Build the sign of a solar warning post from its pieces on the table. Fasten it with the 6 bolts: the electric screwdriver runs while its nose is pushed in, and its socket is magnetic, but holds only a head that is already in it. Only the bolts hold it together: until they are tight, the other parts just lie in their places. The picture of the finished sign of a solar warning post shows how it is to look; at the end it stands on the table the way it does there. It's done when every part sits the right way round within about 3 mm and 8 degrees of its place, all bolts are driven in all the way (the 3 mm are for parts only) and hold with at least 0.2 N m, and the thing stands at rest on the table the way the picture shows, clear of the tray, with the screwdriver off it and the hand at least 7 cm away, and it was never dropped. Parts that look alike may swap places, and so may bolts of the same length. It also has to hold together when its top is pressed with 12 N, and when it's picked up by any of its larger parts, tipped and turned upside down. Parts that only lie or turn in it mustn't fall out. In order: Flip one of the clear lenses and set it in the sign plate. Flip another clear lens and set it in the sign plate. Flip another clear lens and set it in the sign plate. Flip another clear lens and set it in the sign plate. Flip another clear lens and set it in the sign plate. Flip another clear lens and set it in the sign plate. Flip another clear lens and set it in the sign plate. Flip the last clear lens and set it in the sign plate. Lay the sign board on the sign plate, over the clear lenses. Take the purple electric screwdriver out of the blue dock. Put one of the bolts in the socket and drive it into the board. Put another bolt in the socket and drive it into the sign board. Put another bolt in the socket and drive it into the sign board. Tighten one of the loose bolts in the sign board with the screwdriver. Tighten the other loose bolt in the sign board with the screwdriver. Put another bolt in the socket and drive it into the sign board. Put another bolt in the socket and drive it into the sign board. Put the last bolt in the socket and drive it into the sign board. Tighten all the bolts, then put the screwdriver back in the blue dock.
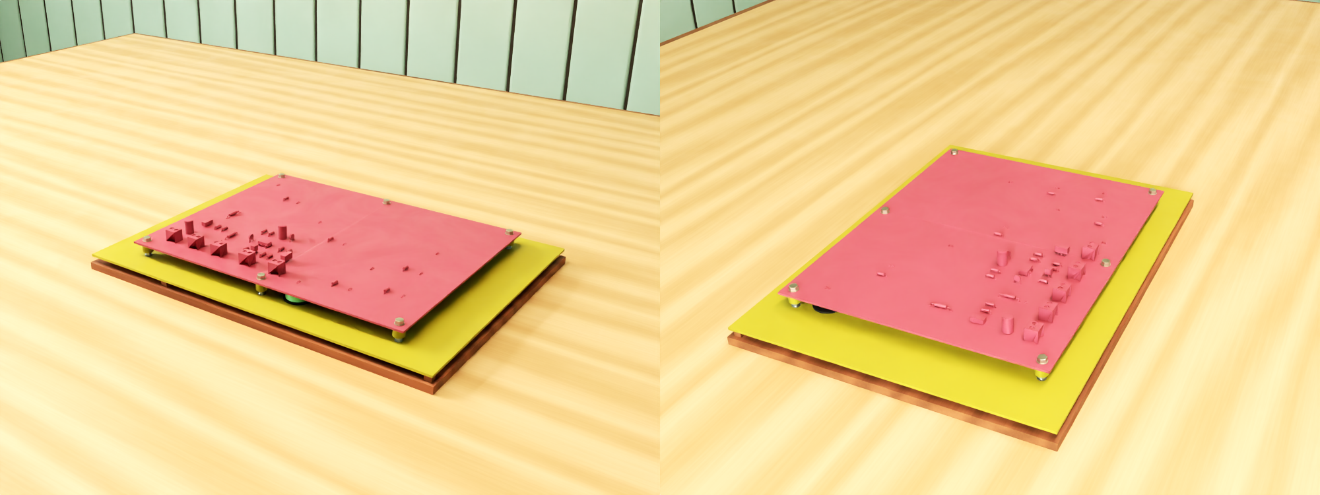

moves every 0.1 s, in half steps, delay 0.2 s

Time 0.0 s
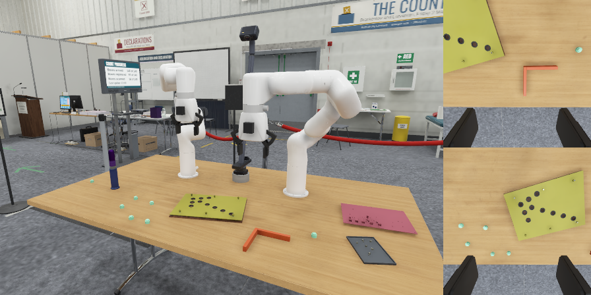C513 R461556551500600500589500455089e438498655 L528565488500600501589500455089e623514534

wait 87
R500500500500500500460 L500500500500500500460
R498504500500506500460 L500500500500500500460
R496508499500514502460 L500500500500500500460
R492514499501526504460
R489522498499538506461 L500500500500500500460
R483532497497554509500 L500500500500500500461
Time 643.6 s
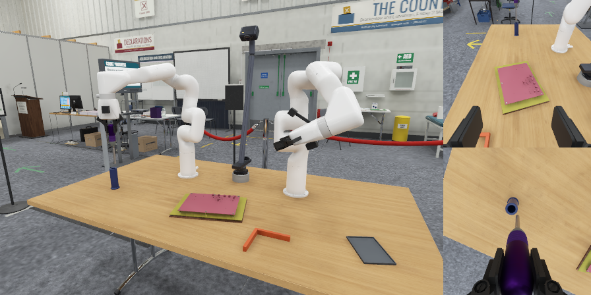C513 R354558595500600502600500501032e445497649 L554557498419543540545500589081e597497572

R492514503
R498510498
hold
hold
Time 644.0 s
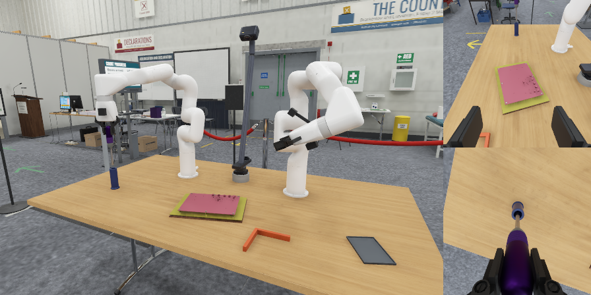C513 R352560596499600502600501496032e444497648 L554557498419543540545500589081e597497572

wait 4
R500500500
R502502500
R502510500
R504518499
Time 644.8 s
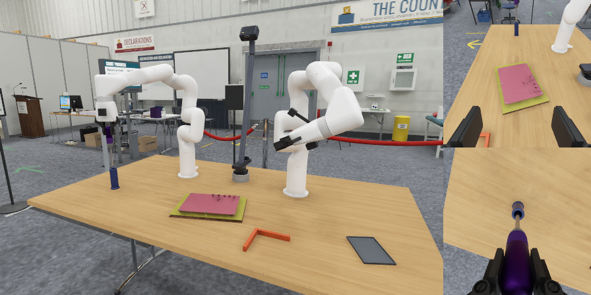C513 R352561596499600502600501496032e445497649 L554557498419543540545500589081e597497572

R504526499
R502536500
R498544500
R498554500
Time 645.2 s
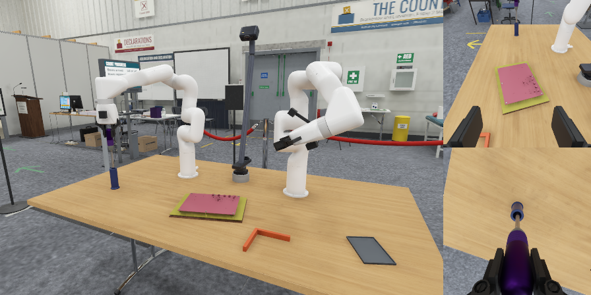C513 R352565596499600502600501496032e445497649 L554557498419543540545500589081e597497572

R500556500
R502560502
R505562503
R502554502
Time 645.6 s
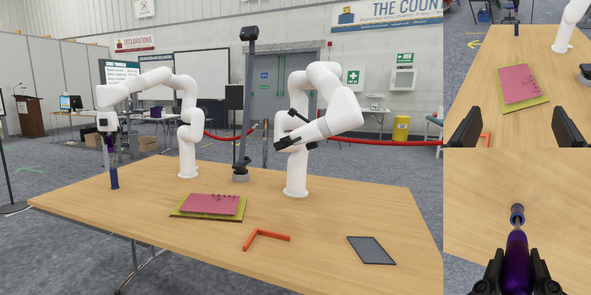C513 R352576596499600502600501496032e444497648 L554557498419543540545500589081e597497572

R500542498
R500532500
R500518500
R500506500
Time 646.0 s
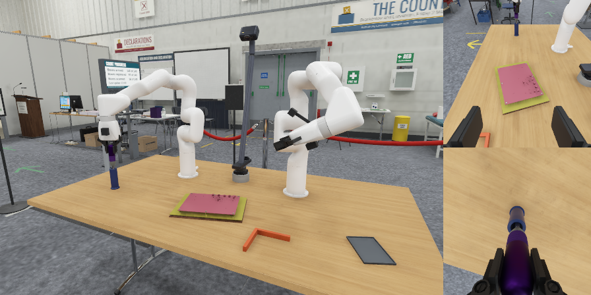C513 R352587596499600502600501496032e442497646 L554557498419543540545500589081e597497572

hold
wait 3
R500498500
R498502500
R496506501
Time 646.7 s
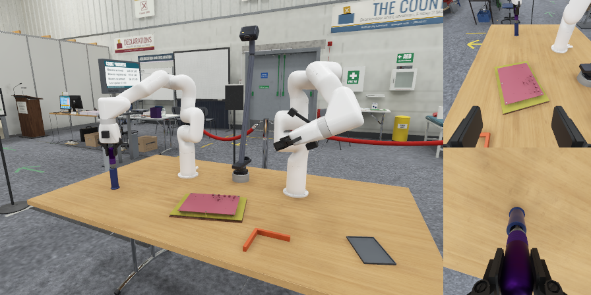C513 R352589596499600502600501496032e442497646 L554557498419543540545500589081e597497572

R498508500
R498506500
R500506500
R500506500
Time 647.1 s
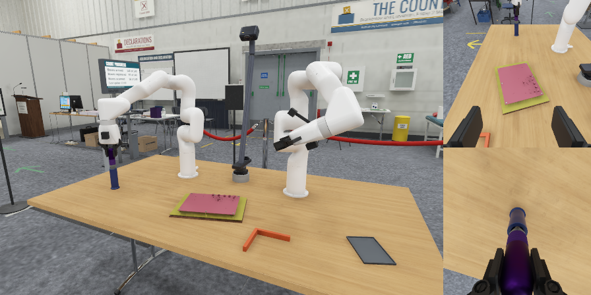C513 R352590596499600502600501496032e441497645 L554557498419543540545500589081e597497572

R500504500
R500504500
R500504500
R500506500
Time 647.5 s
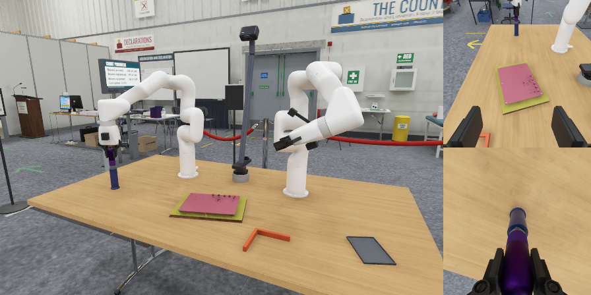C513 R352592596499600502600501496032e441497645 L554557498419543540545500589081e597497572

R500506500
R500498500
hold
hold
hold
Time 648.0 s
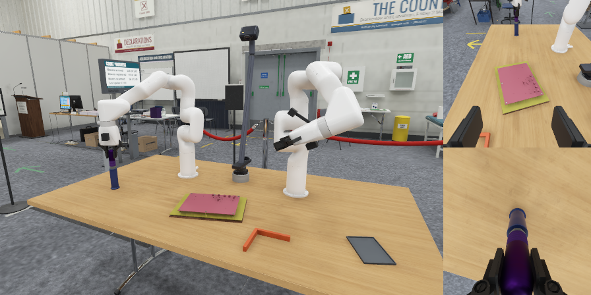C513 R352592596499600502600501496032e441497645 L554557498419543540545500589081e597497572

hold
hold
hold
R500500500500500500520
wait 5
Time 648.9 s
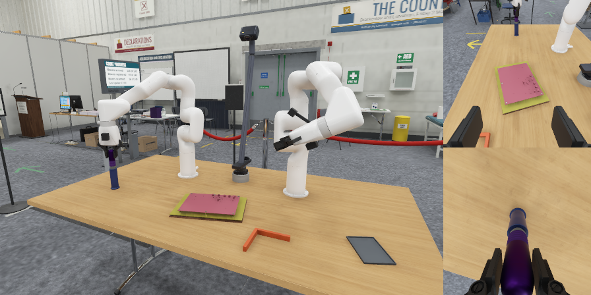C513 R352592596499600502600501496045e441497645 L554557498419543540545500589081e597497572

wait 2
R500500500
R500498500
R498492498
R498480498
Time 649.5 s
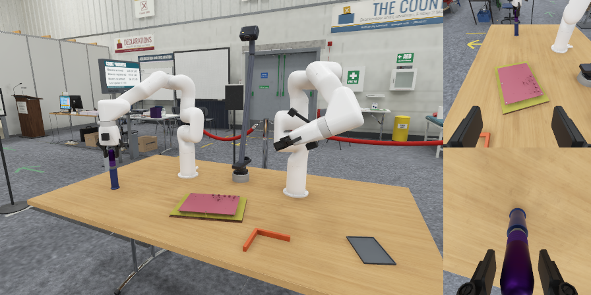C513 R352592596499600502600501496052e441497645 L554557498419543540545500589081e597497572

R498462498
R500444500
R500432500500500500528
R500430500
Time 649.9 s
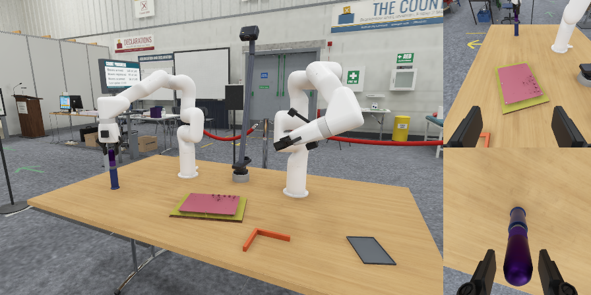C513 R352583596499600502600501496052e442497647 L554557498419543540545500589081e597497572

R500436500
R500448500
R502468500
hold
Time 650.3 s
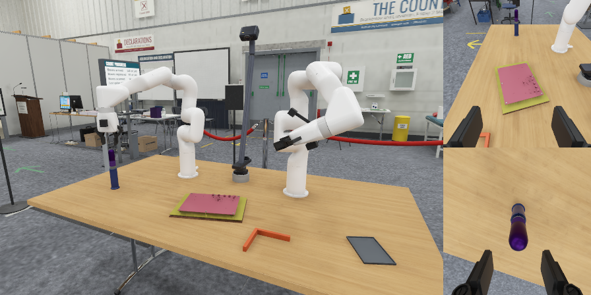C513 R352572596499600502600501496067e444497648 L554557498419543540545500589081e597497572

R500496498
hold
R500500500
hold
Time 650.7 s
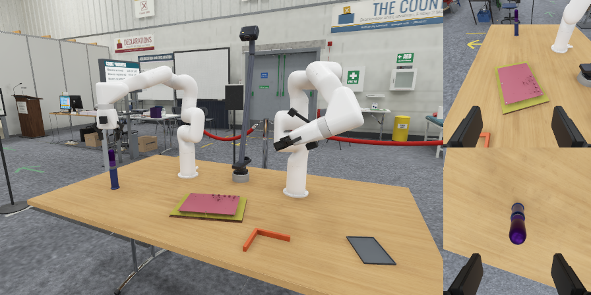C513 R352570596499600502600501496080e444497648 L554557498419543540545500589081e597497572

hold
hold
hold
hold
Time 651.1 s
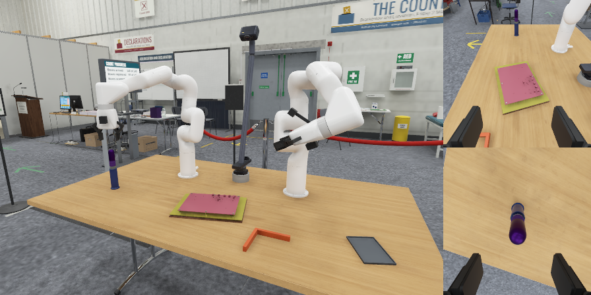C513 R352570596499600502600501496080e444497648 L554557498419543540545500589081e597497572

hold
hold
hold
hold
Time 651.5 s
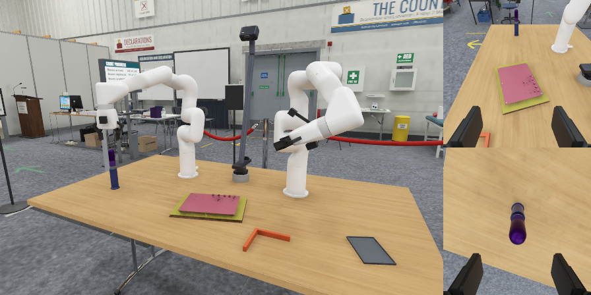C513 R352570596499600502600501496080e444497648 L554557498419543540545500589081e597497572

done
